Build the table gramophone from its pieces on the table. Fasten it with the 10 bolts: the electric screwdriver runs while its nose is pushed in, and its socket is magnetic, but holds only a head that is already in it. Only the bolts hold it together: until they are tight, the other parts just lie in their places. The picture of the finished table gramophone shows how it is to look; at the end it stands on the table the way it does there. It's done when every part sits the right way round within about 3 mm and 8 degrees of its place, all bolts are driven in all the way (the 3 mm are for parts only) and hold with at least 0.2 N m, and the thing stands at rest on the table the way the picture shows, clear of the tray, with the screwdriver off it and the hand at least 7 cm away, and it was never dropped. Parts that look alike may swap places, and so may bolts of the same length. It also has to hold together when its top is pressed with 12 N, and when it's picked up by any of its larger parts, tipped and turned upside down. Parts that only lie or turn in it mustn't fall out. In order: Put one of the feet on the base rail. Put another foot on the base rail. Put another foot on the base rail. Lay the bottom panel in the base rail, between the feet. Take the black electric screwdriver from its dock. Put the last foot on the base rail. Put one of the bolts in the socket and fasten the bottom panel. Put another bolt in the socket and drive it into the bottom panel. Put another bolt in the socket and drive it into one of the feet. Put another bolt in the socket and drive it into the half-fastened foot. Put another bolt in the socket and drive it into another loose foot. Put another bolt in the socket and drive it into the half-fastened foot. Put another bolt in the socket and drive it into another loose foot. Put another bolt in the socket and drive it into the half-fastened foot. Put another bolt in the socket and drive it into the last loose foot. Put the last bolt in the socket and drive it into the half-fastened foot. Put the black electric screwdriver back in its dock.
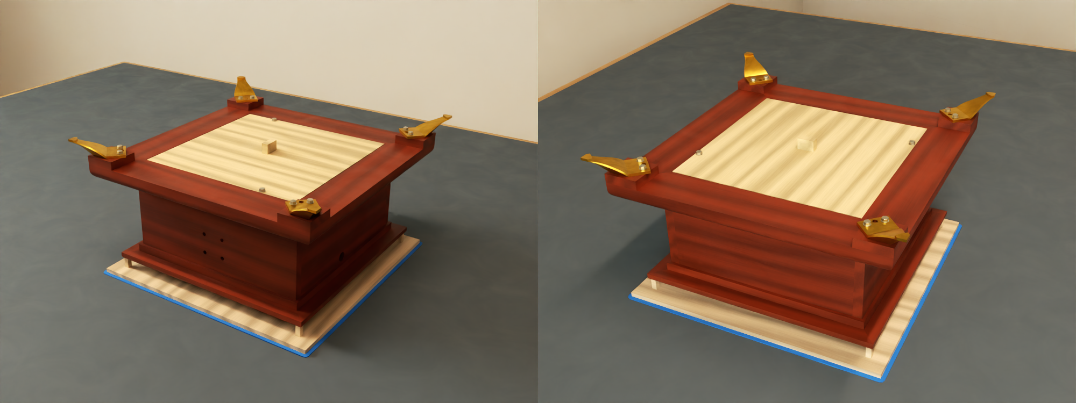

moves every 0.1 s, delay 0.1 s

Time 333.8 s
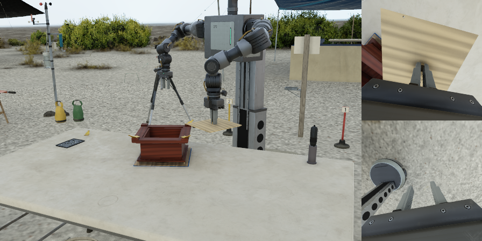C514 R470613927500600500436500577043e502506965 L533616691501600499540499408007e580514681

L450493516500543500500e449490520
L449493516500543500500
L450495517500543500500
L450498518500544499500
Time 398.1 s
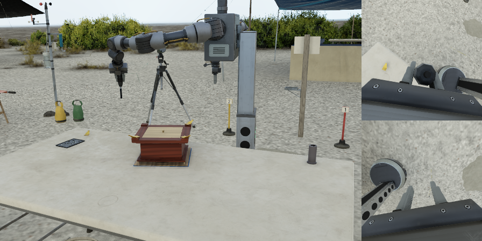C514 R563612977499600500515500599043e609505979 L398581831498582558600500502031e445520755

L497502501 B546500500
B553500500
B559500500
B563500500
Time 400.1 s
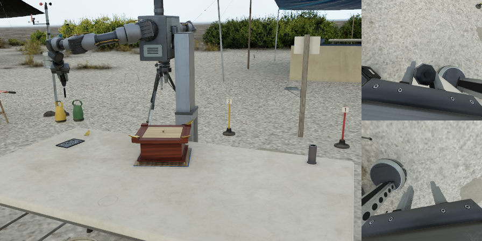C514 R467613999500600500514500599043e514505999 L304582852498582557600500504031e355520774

R482499497500497500500 L498501481500497500500 B500500525
R480499496500497500500 L498501478500497500500 B500500532
R483500496500497500500 L501500478500497500500 B500500538
R485500496500496500500 L504498480500497500500 B500500543
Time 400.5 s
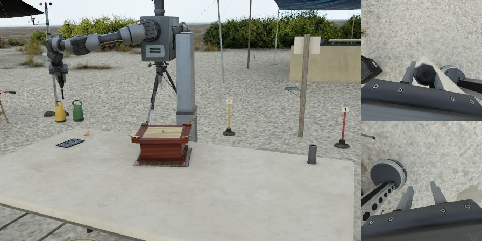C514 R448613997500600500501500600043e494506999 L304582830491582556599500516031e364521755

R487500496500497500500 L505497482500497500500 B500500549
R487500496500497500500 L505498483500497500500 B500500554
R487500495500497500500 L504500484500497500500 B500500559
R486499494 L504500484 B500500564
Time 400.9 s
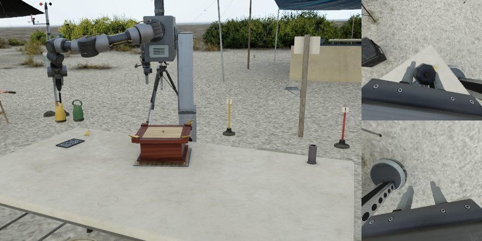C514 R421613989500600500482500598043e462507999 L312582797480582553594501535031e384522733

R487499493500498500500 L506499484501498500500 B500500569
R489499493500498500500 L507498485501497500500 B500500573
R492499494501497500500 L508499487 B500500576
R494499494 L507499491500498500500 B500500578
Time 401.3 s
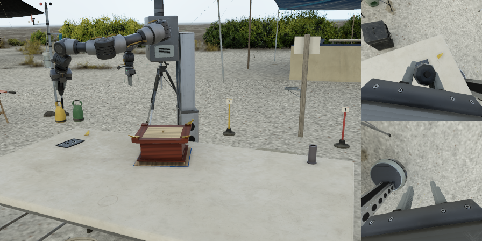C514 R388613970500600500459500591043e423508999 L329582757467582547582500557031e416523711

R495500495500498500500 L506499493 B500500581
R495500495 L505499494500499500500 B500500582
R496500496 L505498495500499500500 B500500585
R497500496500499500500 L506499496 B500500586
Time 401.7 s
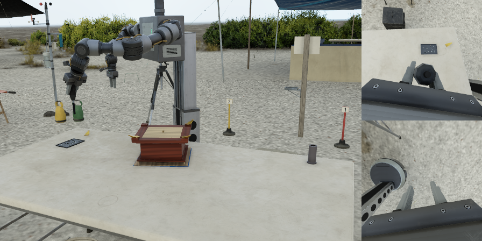C514 R359613942500600500436500577043e384508979 L358582722456582537565500576031e454523699

R499499497 L505499497500499500500 B500500585
B500500584
B500500585
L500498501 B500500583
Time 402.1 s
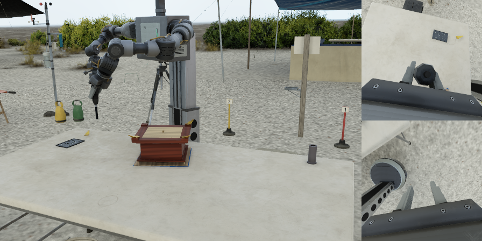C514 R339613907500600500418500557043e353508950 L396582694448582524542500591031e494523697

R501500502 L498498502 B500500581
R501500504 L497498502499501500500 B500500580
R502500505500501500500 L496499502 B500500576
R502500507 L494499502500501500500 B500500572
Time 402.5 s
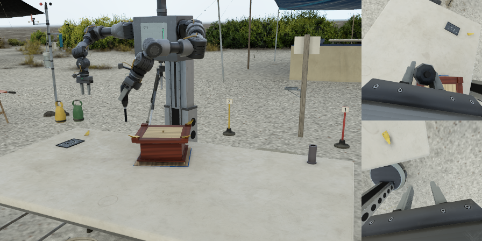C514 R328613873500600500407500536043e334508919 L434582679444582511520500598031e528523705

R501500509500502500500 L491499503500501500500 B500500569
R501500511 L489498503500502500500 B500500564
R500500511499502500500 L488498503500502500500 B500500560
R500500512499502500500 L487498502500502500500 B500500555
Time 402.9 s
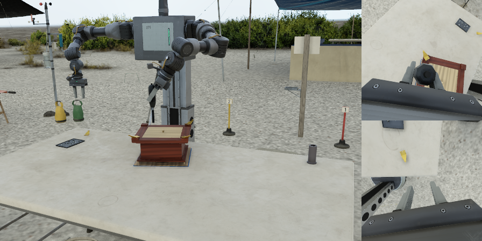C514 R327613845500600500402500518043e324507892 L466582674443582501502500600031e552523717

R499500514500503500500 L486499502500502500500 B500500549
R499500514500503500500 L485499501500503500500 B500500544
R498500514500503500500 L484499500500503500500 B500500539
R498500515500503500500 L483499500499503500500 B500500532
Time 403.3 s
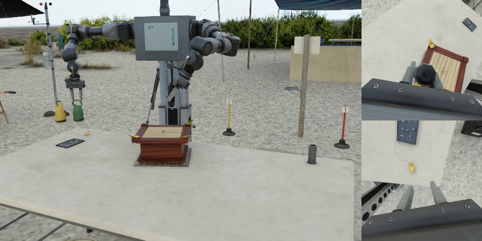C514 R328613828500600500400500508043e321507876 L485582674443582495491500600031e563522726

R497500516500503500500e506501517 L481499500499503500500 B500500525
R497500518500503500500 L480498500500503500500e482495494 B500500518
R497500518500503500500e506500519 L479498500500503500500 B500500512
R497500518500503500500 L480498499500503500500 B500500506
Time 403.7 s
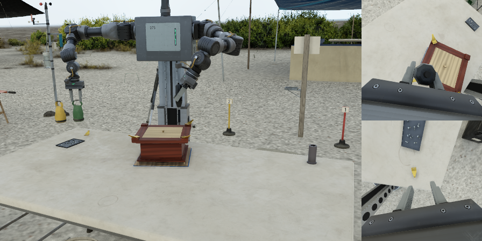C514 R329612824500600500400500505043e321506873 L490582674443582493488500599031e564521729

R497501517500503500500 L481500499500503499500
R498500514500503500500 L484498499500503500500
R499500510 L489499500
R499500506 L495499500
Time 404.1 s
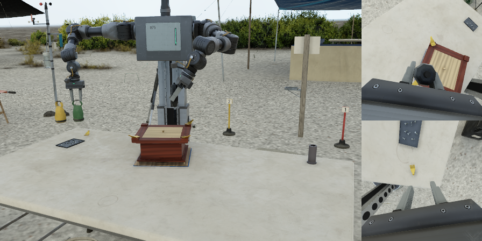C514 R328613829500600500400500508043e323506878 L484582674443582495491500600031e557521728

hold
hold
hold
hold
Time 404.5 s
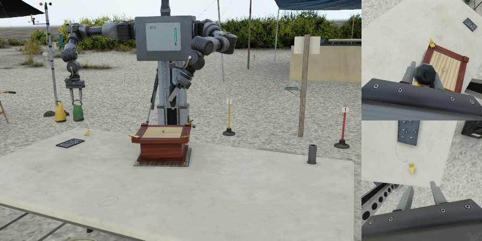C514 R328613830500600500400500509043e323506878 L483582673443582495491500600031e557520727

hold
hold
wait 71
R501504500
R503510499
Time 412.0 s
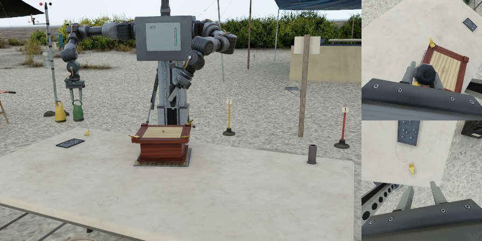C514 R328613830500600500400500509043e323506878 L483582673443582495491500600031e557520727

R506521497500501500500
R510533496500502500500e490504467
R513543494500503500500
R514549493500503500500
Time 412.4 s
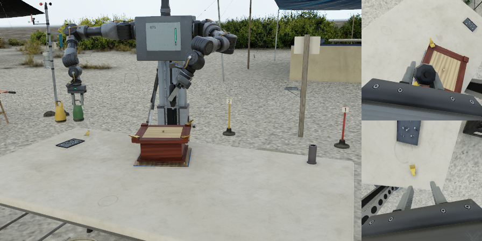C514 R331625828500600500401500511043e319508866 L483582674443582495491500600031e557520727

R514551491500503500500e493525446
R516551491500503500500e498533451
R516549492499503500500
R515546494499503500500e507537468
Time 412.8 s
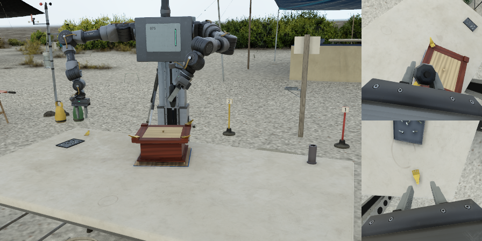C514 R337646824500600501401500515043e317520846 L483582673443582495491500600031e557521727

R510540495
R507534498500501500500
R503526498
R501518499
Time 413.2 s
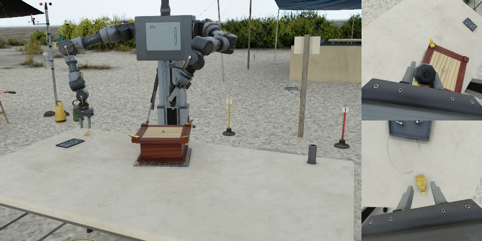C514 R340660823500600500401500517043e321532837 L483582674443582495491500600031e557520727

R500511500
hold
hold
hold
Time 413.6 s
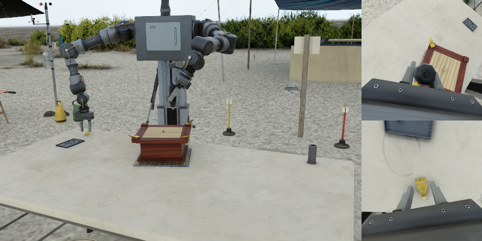C514 R340663823500600500401500517043e321534836 L483582673443582495491500600031e557520727

hold
hold
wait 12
R500503500
R501509500
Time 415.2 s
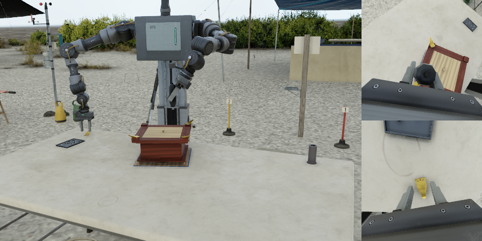C514 R340663823500600500401500517043e322534836 L483582673443582495491500600031e557520727

R501513500
R501514500
R500511500
R501508501
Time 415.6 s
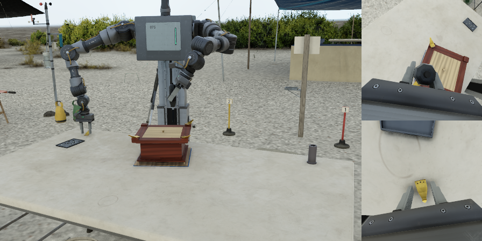C514 R340668823500600500401500517043e323538834 L483582673443582495491500600031e557520727

hold
hold
R500501500
hold
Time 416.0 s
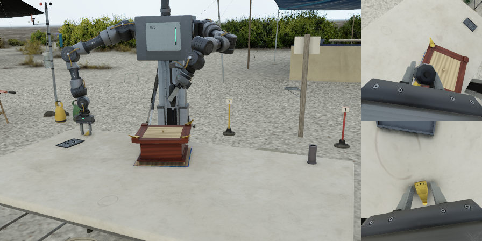C514 R340669823500600500401500517043e324539833 L483582673443582495491500600031e557520727

R500501500500500500460
R500501500500500500460
R500501500500500500460
R500501500500500500462
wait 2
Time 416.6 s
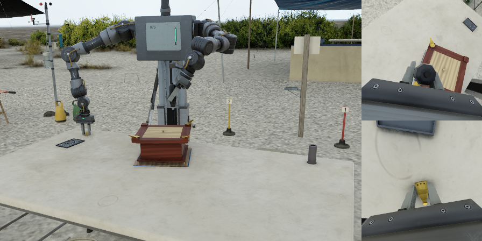C514 R340669823500600500401500517028e324539833 L483582673443582495491500600031e557520727

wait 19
R500500500
R500496500
R501490499
R506480496500499500500
R514473491500497500500
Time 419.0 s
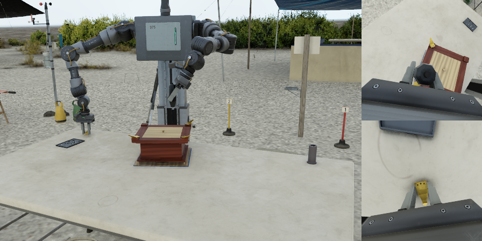C514 R341665822500600500401500517028e322536834 L483582673443582495491500600031e557520727

R524472484500495500500
R533475477500493500500e499492486
R540479472500491500500
R543481469500490500500
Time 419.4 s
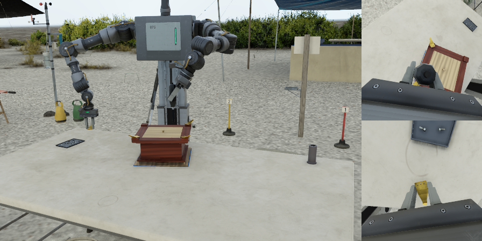C514 R353655813500600500400500508028e322532831 L483582674443582495491500600031e557520727

R544482469500490500500
R545481469500490500500
R545480470501490500500
R545480470501490500500e519507451
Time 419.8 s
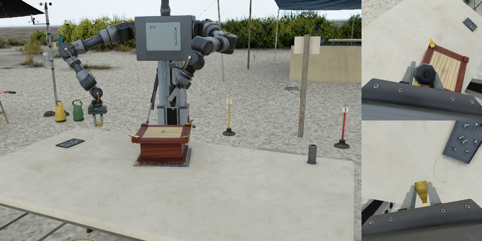C514 R370648801500600500400500494028e325535817 L483582673443582495491500600031e557520727

R545481469500490500500
R545482469500490501500
R545481468501490501500
R545481468501490500500
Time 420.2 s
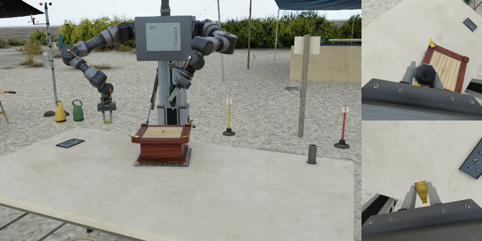C514 R388640788499600500402499480028e335538796 L483582673443582495491500600031e557520727

R545480469500490500500e539495447
R545480469500490500500
R544480469500490500500
R544481470501490500500
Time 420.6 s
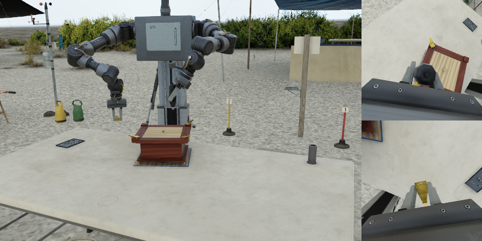C514 R406632775500600500406500467028e351535776 L483582673443582495491500600031e557520727

R544481470500490500500
R546481468500490500500
R546481468500490500500
R545480469500490500500e549478469
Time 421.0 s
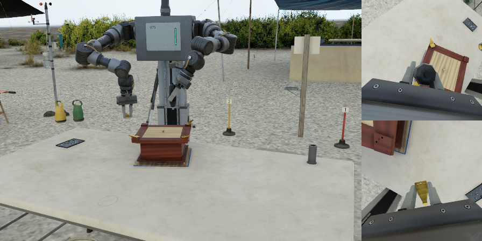C514 R423625762500600501411500454028e368531763 L483582673443582495491500600031e557520727

R544482471500490500500e550472471
R543484473500490500500
R537493476500490500500
R529504482500491500500
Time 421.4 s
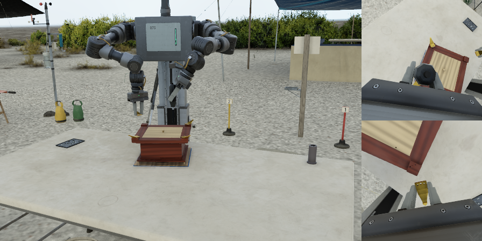C514 R440619751499600501419500442028e386523753 L483582673443582495491500600031e557521727

R517515488500493500500
R508521494499495500500
R501521498
R499518500
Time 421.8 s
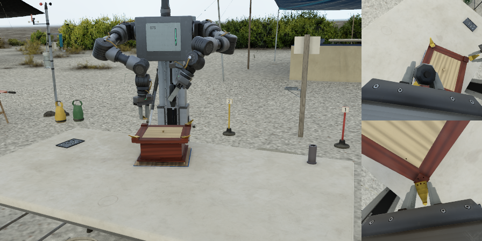C514 R444626747499600501423499436028e393528753 L483582673443582495491500600031e557521727

R500512501500500499500
R501508501
R500504500e499506502
hold
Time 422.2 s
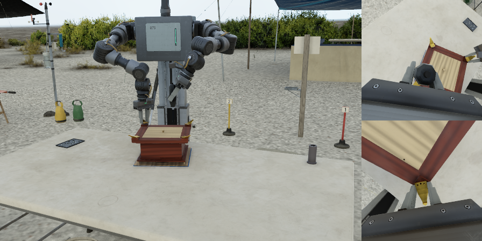C514 R445630748499600501423500436028e392531753 L483582673443582495491500600031e557521727

hold
hold
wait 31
R501501500501499500500
R501502500
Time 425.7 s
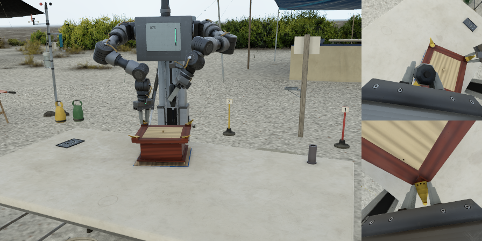C514 R445630747499600501423500436028e392531754 L483582673443582495491500600031e557521727

R501503500
hold
R500502501
hold
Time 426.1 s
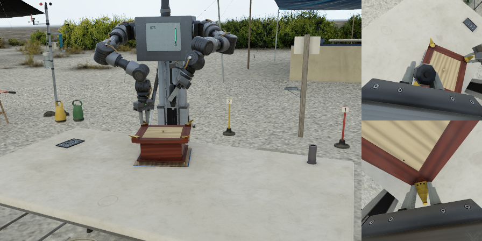C514 R445631747499600502424501435028e393532754 L483582673443582495491500600031e557521727

R500502500
hold
R500501501
hold
hold
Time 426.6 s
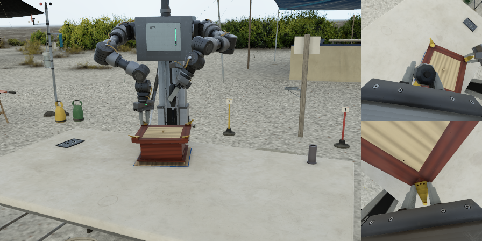C514 R445632747499600501424500435028e393532754 L483582673443582495491500600031e557521727

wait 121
R500501501500500500515
hold
hold
hold
hold
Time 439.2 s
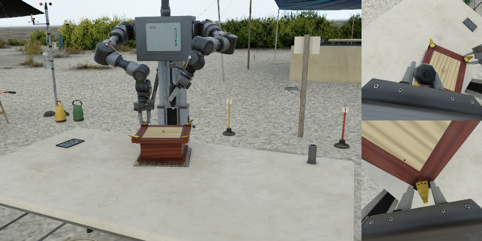C514 R445632748499600501424500435043e393532754 L483582674443582495491500600031e557521727

R499497499 L495499502
R498492499 L489499505500499500500
R495486501500501500500 L478498511
R488483504500503500500 L467496518500498500500
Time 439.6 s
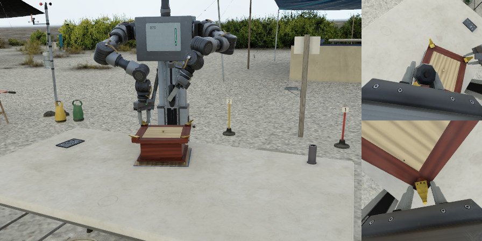C514 R445630747499600501424500435043e392530753 L481582675443582495491500600031e556522727

R476487507500507500500 L458496523500497500500
R463495509500510500466 L454498526500496500500
R454505512500513500500 L451499528500497500500
R450512513500514500500 L451499529500497500500
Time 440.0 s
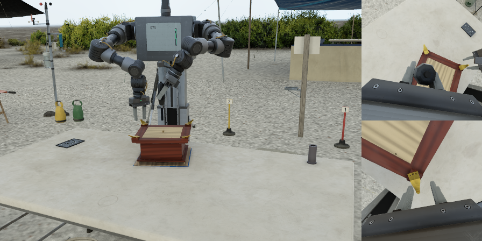C514 R434626750499600501417500444043e379529757 L465581684443582492487500599031e550526727

R448515513500515500500 L451498528500497501500
R448516513500515500500 L453498528500497501500
R447515514500515501500 L453498528500497500500
R448515515500514501500 L452497527499497500500e464501501
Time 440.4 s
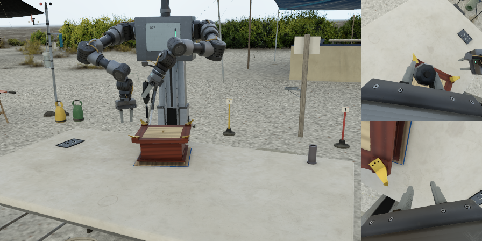C514 R414632755500600501408500462034e361532767 L445581695443582490483500598031e538529728

R447515515500514500500 L451497527499497500500
R448516514499515500500 L451496528500496501500
R448516513499515500500 L453496528
R448515514499515500500e467499534 L456495527500497500500
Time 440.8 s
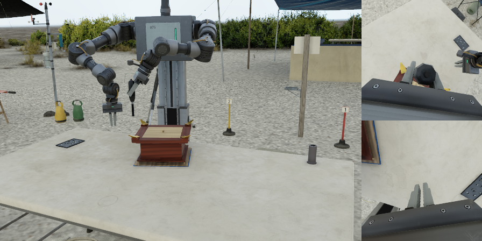C514 R393638761499600501402500481009e345534781 L426581706444582487478500597031e522530729

R447514514500514500500 L465496522499497500500
R447514513500514500500 L475497516
R449514511500515500500 L486498509
R450515511499515500500
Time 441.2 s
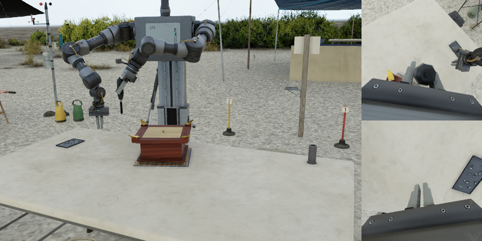C514 R372644767500600501400500501009e334533795 L413580714444581485475501597031e512529732

R451515511499515500500
R451515512499514500500
R449515513500514500500
R448515513500514500500e492501519
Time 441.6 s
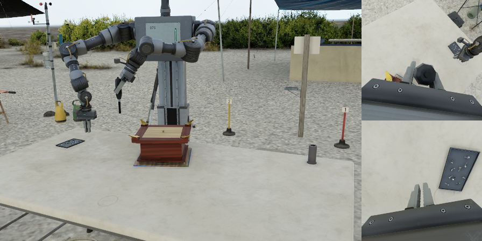C514 R352650771500600501402500521009e329534806 L412580714444581485475501597031e512529732

R449514512500514501500
R452512511499514501500
R461512509499512500500
R468513508499509500500
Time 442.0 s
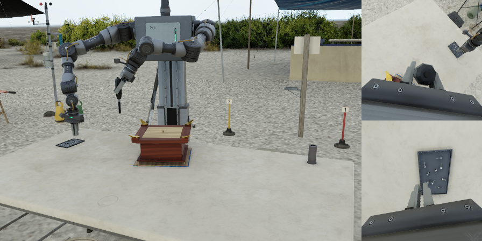C514 R332656776500600500408500539009e327535811 L412580714444581485475501597031e512529732

R478515506500506500500
R487516503
R495515502500502501500
R499512501
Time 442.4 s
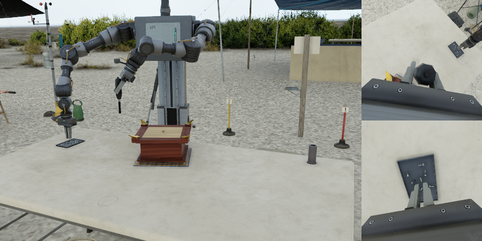C514 R324662778500600500411500546009e329540811 L412580715444581485475501597031e512529732

R500507501
hold
hold
hold
